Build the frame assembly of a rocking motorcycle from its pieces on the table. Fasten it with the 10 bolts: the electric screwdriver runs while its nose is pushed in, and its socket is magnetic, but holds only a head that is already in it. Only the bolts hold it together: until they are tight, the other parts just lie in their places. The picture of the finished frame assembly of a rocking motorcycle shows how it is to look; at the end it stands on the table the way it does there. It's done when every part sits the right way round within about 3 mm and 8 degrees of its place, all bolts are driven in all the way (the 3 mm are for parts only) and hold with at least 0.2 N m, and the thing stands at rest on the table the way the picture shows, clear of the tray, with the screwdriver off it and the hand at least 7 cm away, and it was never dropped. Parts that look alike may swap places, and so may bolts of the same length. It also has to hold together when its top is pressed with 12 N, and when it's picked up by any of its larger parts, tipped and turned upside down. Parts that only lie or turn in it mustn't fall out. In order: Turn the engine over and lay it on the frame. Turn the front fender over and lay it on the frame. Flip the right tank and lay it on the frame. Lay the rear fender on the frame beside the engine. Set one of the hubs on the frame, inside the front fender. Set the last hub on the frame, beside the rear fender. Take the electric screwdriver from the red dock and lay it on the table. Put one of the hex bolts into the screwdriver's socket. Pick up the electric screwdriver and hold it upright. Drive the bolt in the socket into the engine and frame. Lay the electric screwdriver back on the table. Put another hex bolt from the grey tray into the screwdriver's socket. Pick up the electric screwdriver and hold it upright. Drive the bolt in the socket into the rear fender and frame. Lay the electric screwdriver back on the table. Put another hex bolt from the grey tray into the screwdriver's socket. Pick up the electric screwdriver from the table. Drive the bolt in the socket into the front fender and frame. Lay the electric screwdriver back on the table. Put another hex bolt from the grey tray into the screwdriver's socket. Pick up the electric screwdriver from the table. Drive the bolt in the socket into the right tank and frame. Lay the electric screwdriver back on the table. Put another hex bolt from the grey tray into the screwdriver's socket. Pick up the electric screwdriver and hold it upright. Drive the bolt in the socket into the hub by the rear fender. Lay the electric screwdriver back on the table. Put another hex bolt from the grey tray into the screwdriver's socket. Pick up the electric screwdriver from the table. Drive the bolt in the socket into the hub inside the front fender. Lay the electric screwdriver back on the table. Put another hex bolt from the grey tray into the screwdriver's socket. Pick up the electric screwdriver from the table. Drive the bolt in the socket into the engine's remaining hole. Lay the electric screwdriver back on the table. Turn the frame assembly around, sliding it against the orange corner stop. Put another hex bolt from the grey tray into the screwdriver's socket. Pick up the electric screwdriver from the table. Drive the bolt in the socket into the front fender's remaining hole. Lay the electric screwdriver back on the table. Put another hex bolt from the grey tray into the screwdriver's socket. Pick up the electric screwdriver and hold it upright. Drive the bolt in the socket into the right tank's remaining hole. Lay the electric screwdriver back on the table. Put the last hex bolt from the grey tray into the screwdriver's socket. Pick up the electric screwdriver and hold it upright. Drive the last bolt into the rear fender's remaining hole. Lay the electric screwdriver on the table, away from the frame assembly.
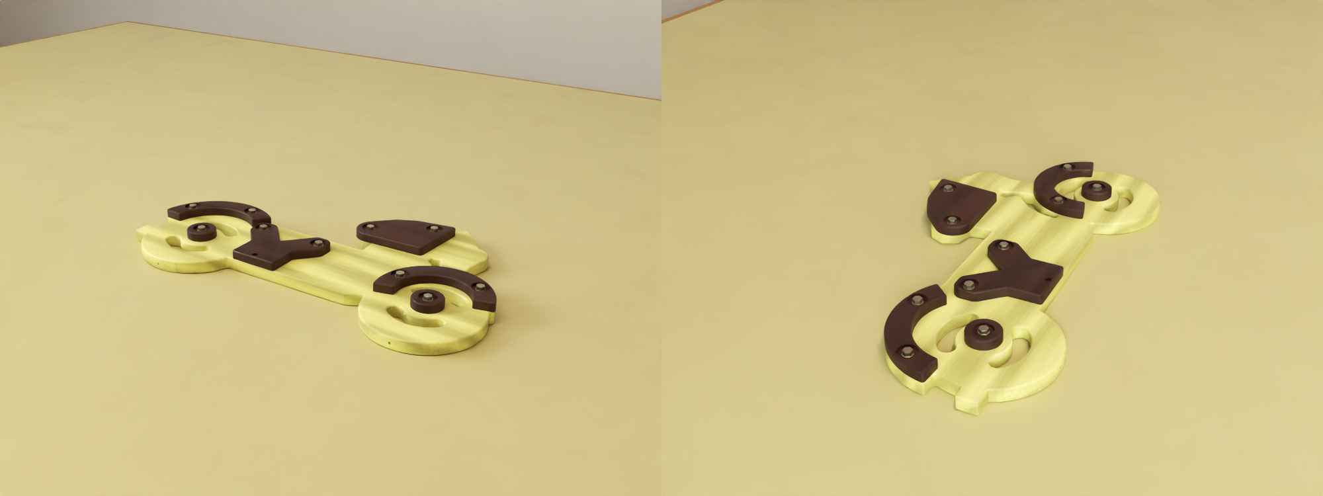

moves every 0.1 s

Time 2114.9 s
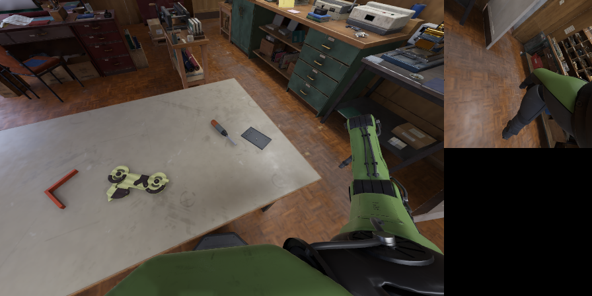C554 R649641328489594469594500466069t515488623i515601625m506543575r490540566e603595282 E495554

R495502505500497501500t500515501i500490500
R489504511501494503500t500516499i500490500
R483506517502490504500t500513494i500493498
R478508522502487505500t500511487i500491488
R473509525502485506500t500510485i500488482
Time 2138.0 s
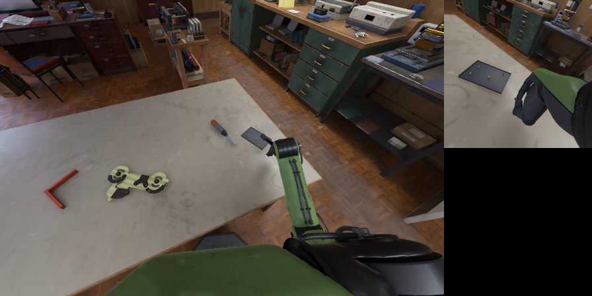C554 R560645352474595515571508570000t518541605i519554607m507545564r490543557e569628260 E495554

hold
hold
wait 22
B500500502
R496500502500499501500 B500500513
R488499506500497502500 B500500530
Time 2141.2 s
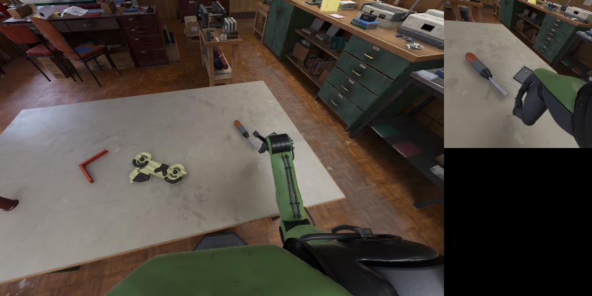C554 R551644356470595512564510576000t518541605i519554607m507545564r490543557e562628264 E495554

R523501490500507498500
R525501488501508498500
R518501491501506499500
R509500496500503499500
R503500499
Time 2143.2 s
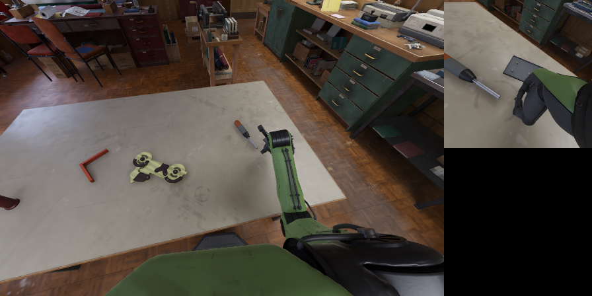C554 R555651358463593509579526555000t518541605i519554607m507545564r490543557e562626270 E495554

R487514510491509507500
R488514509493507506500
R491510510496504504500
R494506509498501502500
R497502505
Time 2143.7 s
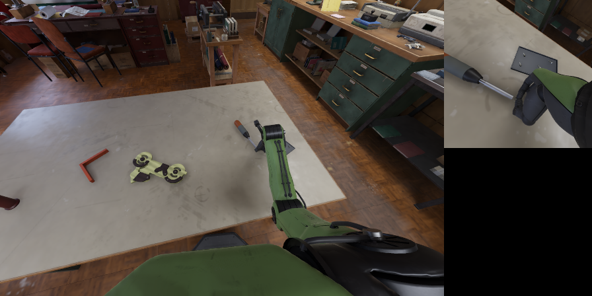C554 R549656363457590503581537545000t518541605i519554607m507545564r490543557e556624278 E495554

hold
hold
hold
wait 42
Rt501502500
hold
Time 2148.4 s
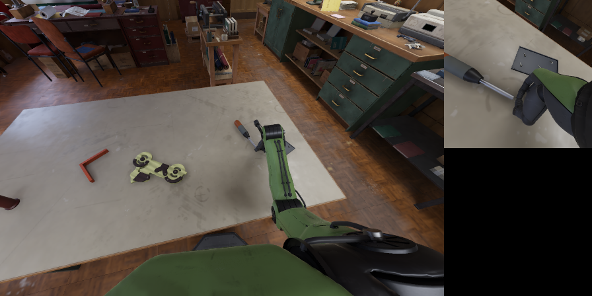C554 R549656363457590503581537545000t518541605i519554607m507545564r490543557e556624278 E495554

hold
hold
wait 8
R499501501
Rt500502499
R499500502
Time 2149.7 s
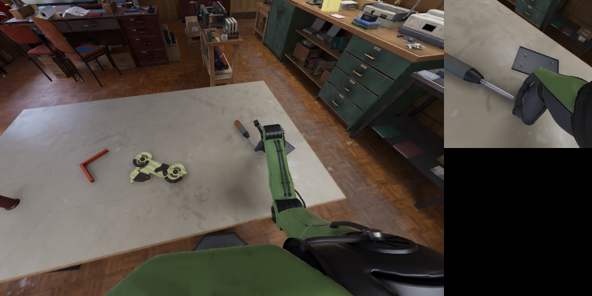C554 R549656363457590503581537545000t518541606i519554607m507545564r490543557e556624278 E495554

R499500503500500500500
R499500502
hold
R499499501
R499499502
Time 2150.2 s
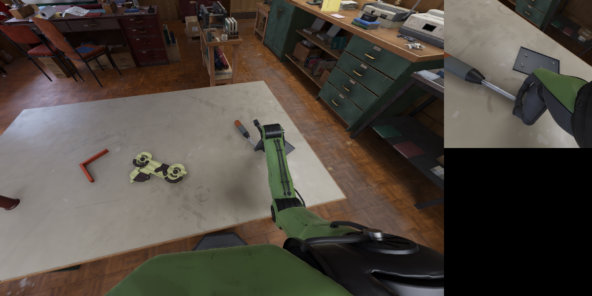C554 R549656364456590503581538545000t518541606i519554607m507545564r490543557e556624279 E495554

hold
R499500501500500500500
hold
hold
hold
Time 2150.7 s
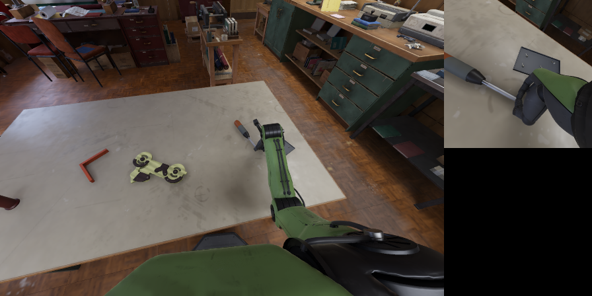C554 R549656364456590503581538545000t518541606i519554607m507545564r490543557e555623279 E495554

hold
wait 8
Ri500497499
hold
hold
hold
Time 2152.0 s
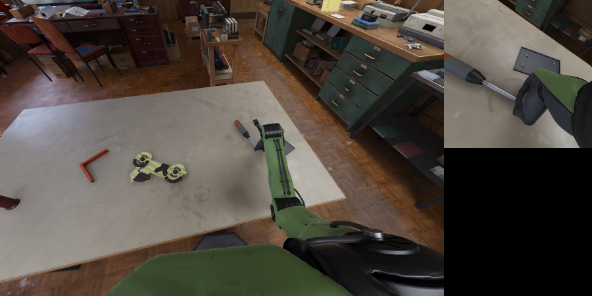C554 R549656364456590503581538545000t518541606i519554607m507545564r490543557e555623279 E495554

hold
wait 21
Ri500498499
Rt500501500i500499500
Rt500499500i500501500
R500495500t500498500i500502500
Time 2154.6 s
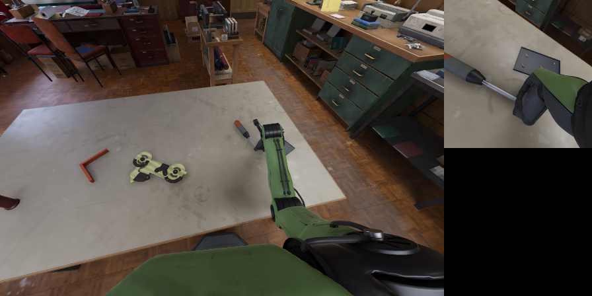C554 R549656364456590503581538545000t517541606i519555607m507545564r490543557e555623279 E495554

R500489500t500496500i500504500
R500480500t500495500i499505500
R500474500501500499500t500493501i499505500m500499504r500499504
R501472500503499499500i499504500m500499507r500498506
R500475500503499499500m500499507r500498507
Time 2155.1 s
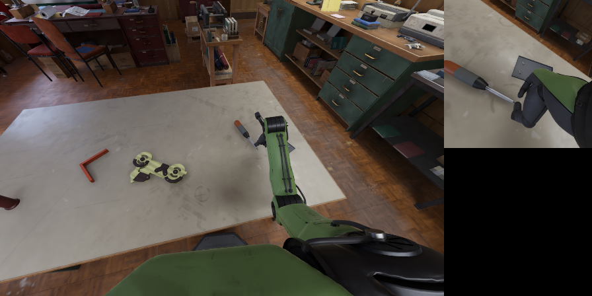C554 R549645364457590506581535547005t517533607i518561607m507544570r490541561e556622281 E495554

R500484500m499500505
R499494500501500500500r500499503
Rm500500502
hold
Rm500500501r500500501
hold
R500500501
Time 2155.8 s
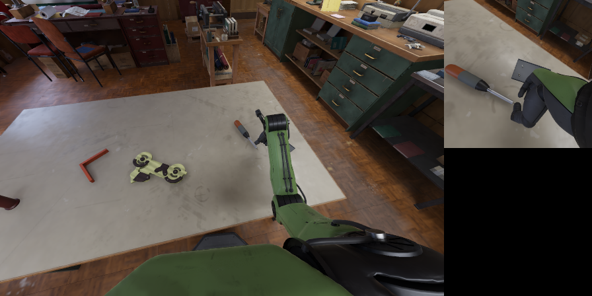C554 R549642364457590507581535547006t517532607i518562608m506543574r490540566e556622282 E495554

hold
hold
hold
hold
hold
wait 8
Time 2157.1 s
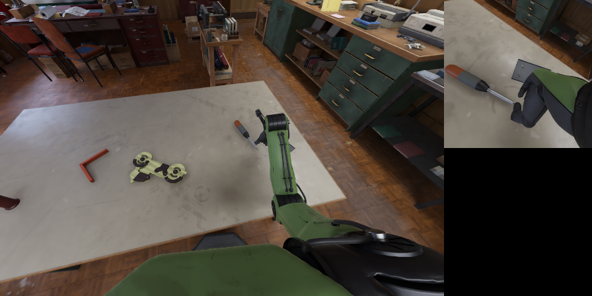C554 R549642364457590507581535547006t517532607i518562608m506543574r490540566e556622282 E495554

hold
hold
hold
hold
hold
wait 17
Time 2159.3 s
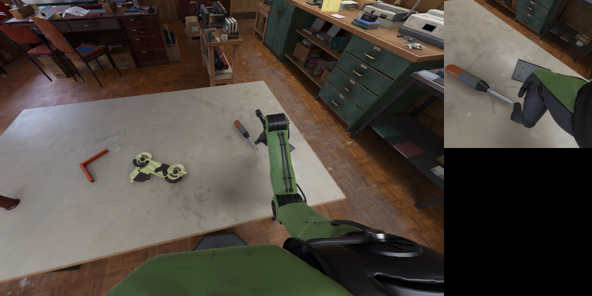C554 R549642364457590507581535547006t517532607i518562608m506543574r490540566e556622282 E495554

hold
hold
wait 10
R500499500
R500492500
R500486500
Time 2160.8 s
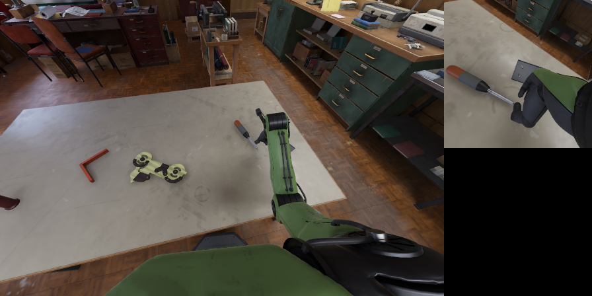C554 R549641364457590507581535547006t517532607i518562608m506543574r490540566e556622282 E495554

R500488500
hold
hold
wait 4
Ri500501501
Rt500494506i499507509m500501506
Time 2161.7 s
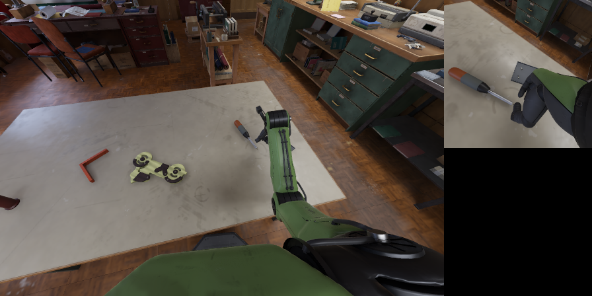C554 R549638364458590507581535547007t517532607i518563608m506543574r490540566e556621284 E495554

Rt500483515i499521517m499509530
Rt500468517i502534515m499536547
Rt500467510i504533506m498559541
Rt499474502i503520500m501553520
Rt498486498i505506499m501527502
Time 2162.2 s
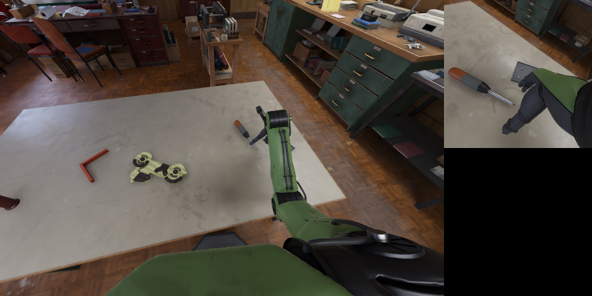C554 R549638364458590507581535547096t517491624i520605624m505601626r490540566e556621284 E495554

Ri504502499m502510499
hold
hold
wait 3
R498499500500499500500 B500500506
R493499502500498501500 B500500518
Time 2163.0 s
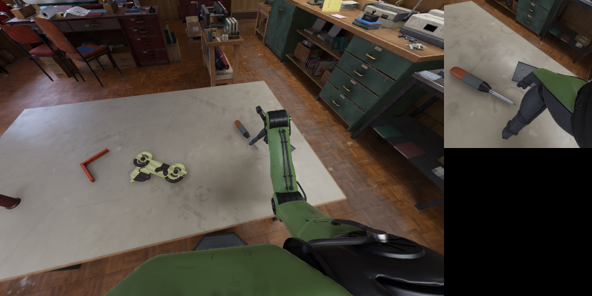C554 R548638364457590506581535548096t516488623i524601626m507606625r490540566e556621284 E495554

R484499506500496502500 B500500533
R478500508500494503500 B500500545
R475500508500493503500 B500500556
R477500507500493503500 B500500564
R479499506500494503500 B500500572
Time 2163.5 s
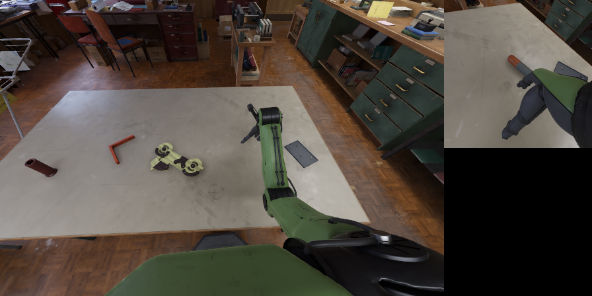C554 R537637368452588501573539556096t516488623i524601626m507606625r490540566e551620286 E495554

R482500504500495502500 B500500577
R485500503500496502500 B500500580
R490500502 B500500579
B500500577
R501500500 B500500572
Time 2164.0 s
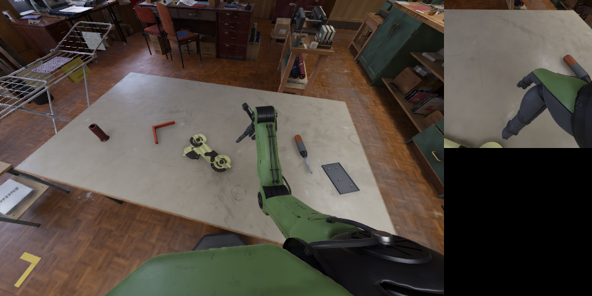C554 R532638369450587499570541559096t516488623i524601626m507606625r490540566e547619287 E495554

R505500499500501499500 B500500566
R510500497500503499500 B500500557
R515500495500504498500 B500500546
R519499494500505498500 B500500534
R522499494500506497500 B500500521
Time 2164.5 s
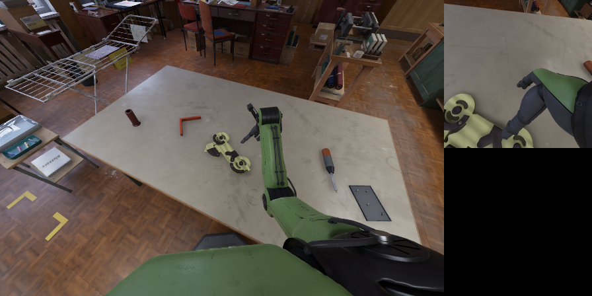C554 R539637367453588502574538555096t516488623i524601626m507606625r490540566e550620286 E495554

R524500493500507497500
R524500492500507497500
R519500493500505497500
R512501496500503498500
R506501498
